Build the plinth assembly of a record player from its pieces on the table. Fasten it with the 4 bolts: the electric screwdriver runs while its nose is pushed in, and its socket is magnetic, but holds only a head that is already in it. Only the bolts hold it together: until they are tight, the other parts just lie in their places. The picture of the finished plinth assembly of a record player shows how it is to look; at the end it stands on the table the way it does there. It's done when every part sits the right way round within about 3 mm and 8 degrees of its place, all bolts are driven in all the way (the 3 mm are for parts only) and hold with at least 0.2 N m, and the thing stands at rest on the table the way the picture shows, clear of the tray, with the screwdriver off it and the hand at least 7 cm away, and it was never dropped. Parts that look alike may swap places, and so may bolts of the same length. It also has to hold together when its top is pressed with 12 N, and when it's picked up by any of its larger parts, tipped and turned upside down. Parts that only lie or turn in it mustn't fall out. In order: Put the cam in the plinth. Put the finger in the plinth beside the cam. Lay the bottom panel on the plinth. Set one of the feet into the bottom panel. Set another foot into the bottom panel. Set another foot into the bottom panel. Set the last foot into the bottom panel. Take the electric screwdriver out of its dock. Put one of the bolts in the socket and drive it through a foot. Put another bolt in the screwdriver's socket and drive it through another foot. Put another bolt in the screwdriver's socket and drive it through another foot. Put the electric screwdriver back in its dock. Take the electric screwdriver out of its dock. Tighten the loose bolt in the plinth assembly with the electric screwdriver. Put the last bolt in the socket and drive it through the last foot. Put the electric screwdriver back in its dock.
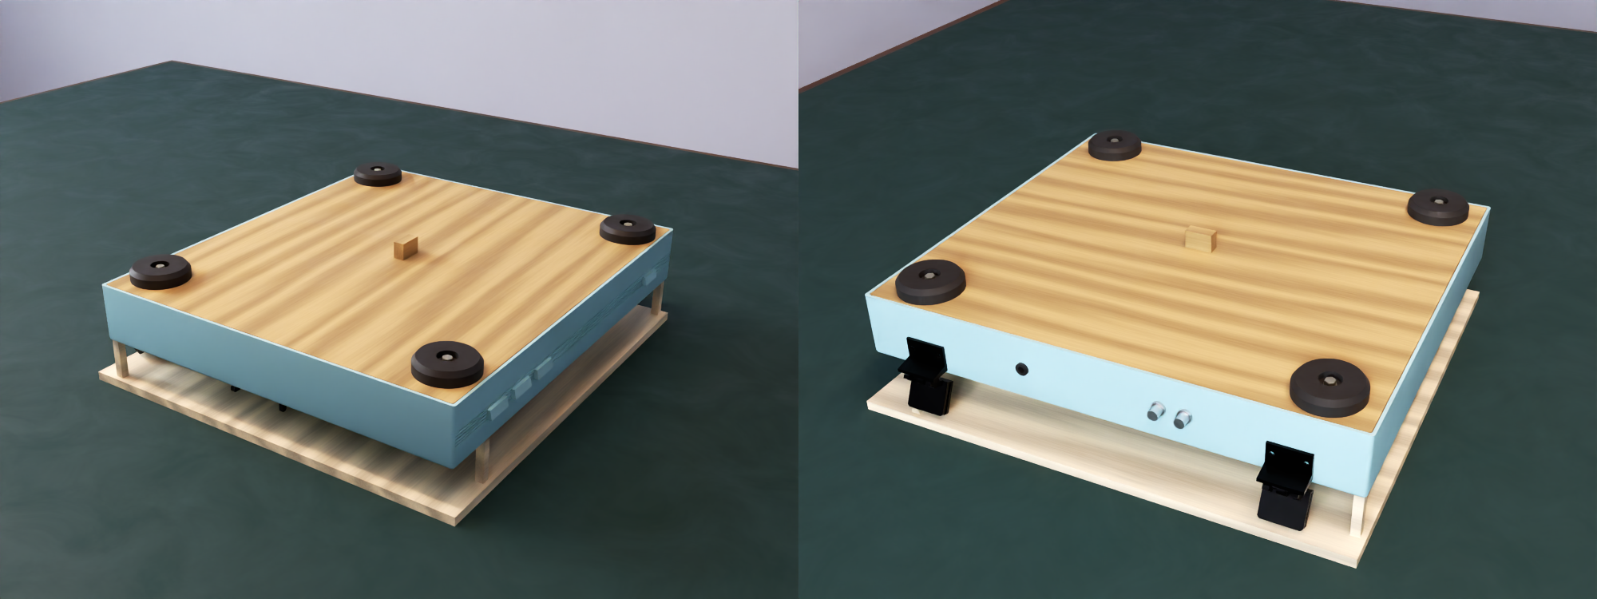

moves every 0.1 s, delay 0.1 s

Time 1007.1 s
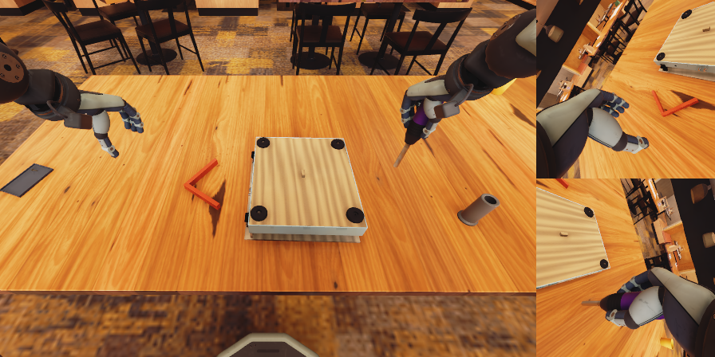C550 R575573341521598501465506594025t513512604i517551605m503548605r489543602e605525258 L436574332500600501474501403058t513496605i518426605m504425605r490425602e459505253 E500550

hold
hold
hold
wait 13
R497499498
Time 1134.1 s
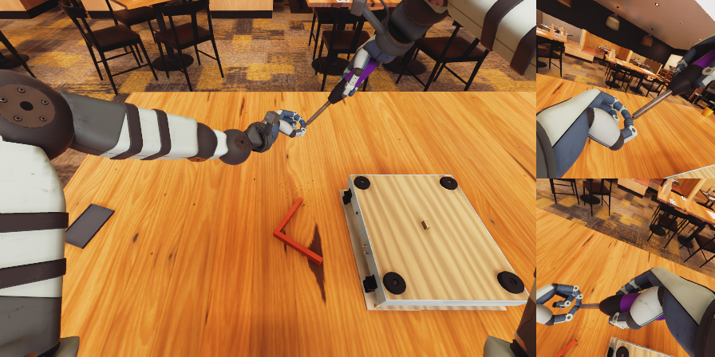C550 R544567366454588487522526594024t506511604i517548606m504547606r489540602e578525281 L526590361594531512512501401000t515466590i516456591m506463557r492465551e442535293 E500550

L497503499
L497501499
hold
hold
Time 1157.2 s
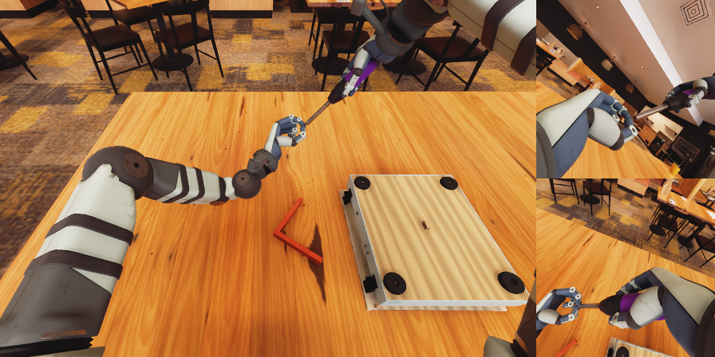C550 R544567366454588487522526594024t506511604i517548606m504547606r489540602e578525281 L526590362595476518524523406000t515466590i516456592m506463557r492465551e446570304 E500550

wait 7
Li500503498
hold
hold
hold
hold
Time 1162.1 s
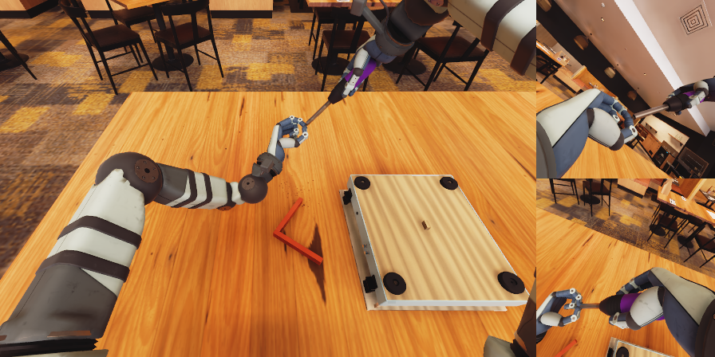C550 R544567366454588487522526594024t506511604i517548606m504547606r489540602e578525281 L527590362593473525532525409000t515467590i516456592m506463557r492465551e449573305 E500550

L499495498495497514500
L498495497493496516500
Rt505524496 L498495497493496516500
L498496497493496516500
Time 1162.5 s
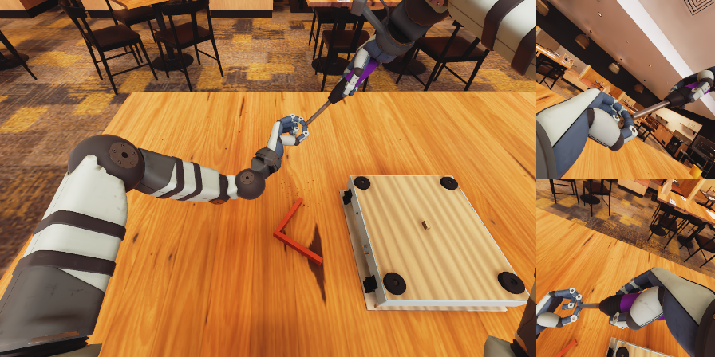C550 R544566366454588487522526594024t506511604i517548606m504547606r489540602e578525281 L527589362595490530531524408000t515467590i516456591m506463557r492465551e445561303 E500550

L498496497494497516500
L499497498495497514500
L499497498496498509500
L498500499499500503500t500498499
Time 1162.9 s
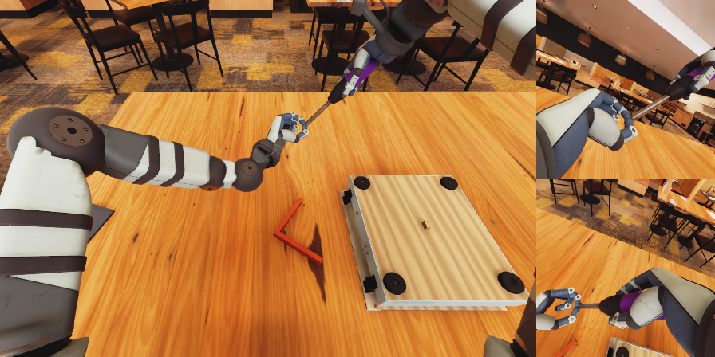C550 R544567366454588487522526594024t506511604i517548606m504547606r489540602e578525281 L527589362593514534531523408000t515467590i516456591m506463557r492465551e440549299 E500550

L498502499501501498500
L497503499
L497502498i500502499
L498501498
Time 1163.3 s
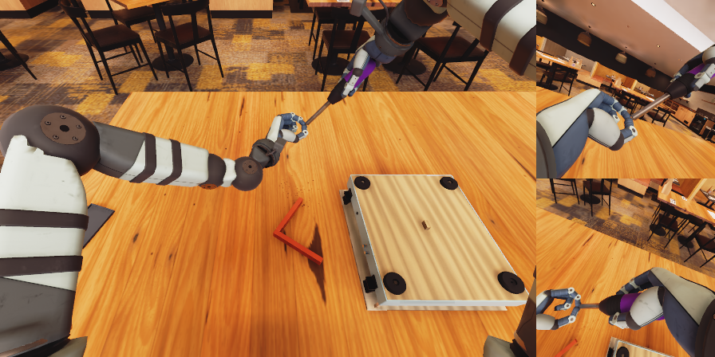C550 R544567366454588486522526594024t506511604i517548606m504547606r489540602e578525281 L526589362593515534530523407000t515467590i516456591m506463557r492465551e439549299 E500550

Lt500497499
hold
hold
hold
hold
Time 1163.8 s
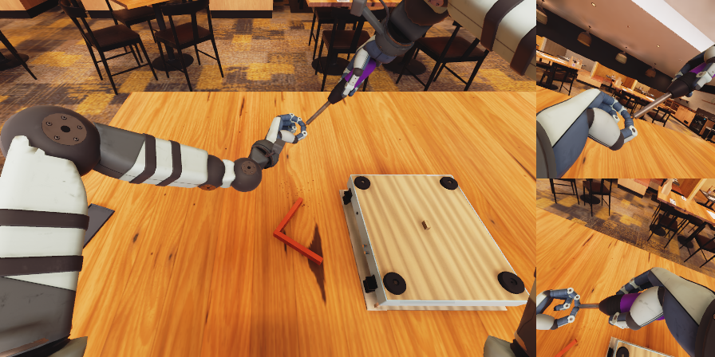C550 R544567366454588487522526594024t506511604i517548606m504547606r489540602e578525281 L526590362593515534530522407000t515467591i516456592m506463557r492465551e439549299 E500550

hold
hold
hold
hold
hold
hold
hold
hold
hold
hold
hold
hold
hold
hold
hold
hold
hold
hold
hold
hold
hold
hold
hold
hold
hold
hold
hold
hold
hold
hold
hold
hold
hold
hold
hold
hold
hold
hold
hold
hold
hold
Lt499497498
Li500502499
hold
hold
hold
Lt501497498
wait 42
Lt500499499i500501499
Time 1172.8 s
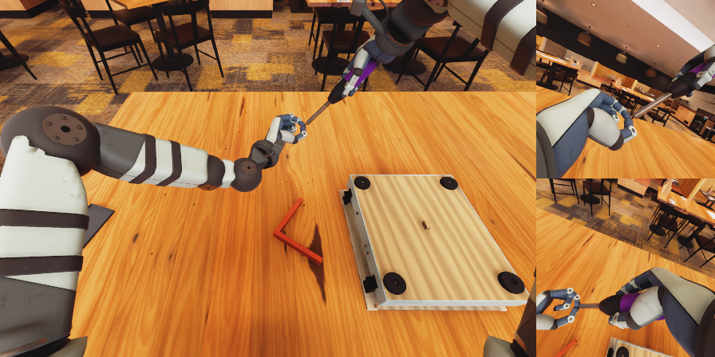C550 R544567366454588487522526594024t506511604i517548606m504547606r489540602e578525281 L526590362593515534530522407000t514467590i516456592m506463557r492465551e439549299 E500550

Lt499500500i500501500
Lt500501500i500499500
hold
Lt501502500i500498500
Lt500502500
Lt500504500i499495500m500500502r500501502
Lm500500503r500501503
Lm500500502r500501504
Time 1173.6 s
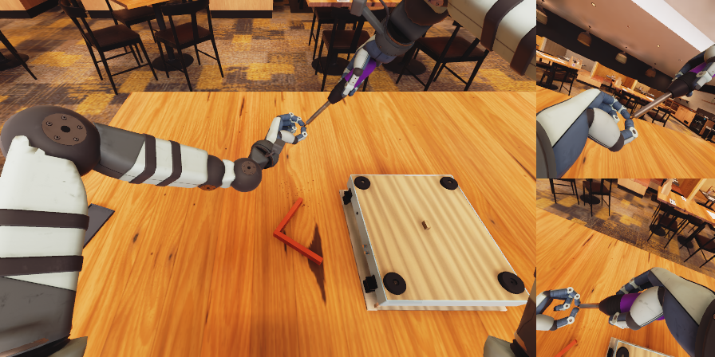C550 R544567366454588487522526594024t506511604i517548606m504547606r489540602e578525281 L526590362593515534530522407000t514469590i516453592m506463558r492465551e439549299 E500550

Lm500500502
R501496498 L497503499t501501500i500498500m500500502
R504490497500499499500 L492508499t500501500r500500501
R500490491501497497500 L490515497500502503500t500501500
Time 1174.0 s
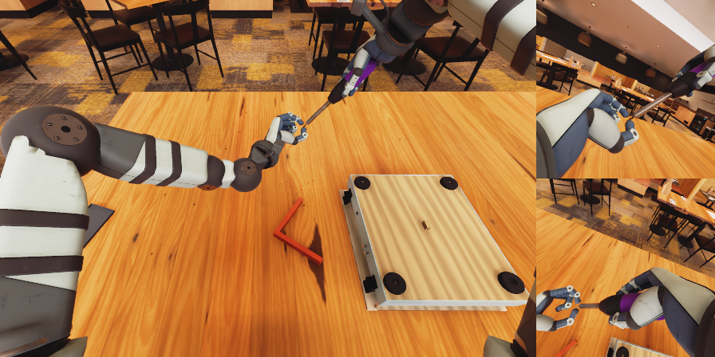C550 R544566366454588487522526594024t506511604i517548606m504547606r489540602e578525281 L525590362593515534530523407002t514472590i515450592m506463561r492466555e439549299 E500550

R488495483503493494500 L490520493500505507500m500500501
R478502476505489492500 L491523490501507511500
R472505473506487491500 L491523489501509514500
R471507472506486490500 L489521489500510516500
